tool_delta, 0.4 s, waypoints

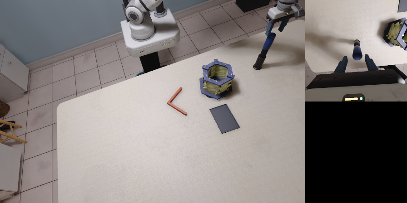R 468 680 742, 1 100 0, -97 1 -25, 54. Base. Camera 937, -15 85 51, 98 17 0

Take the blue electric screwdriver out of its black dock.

R501505569 B500500500
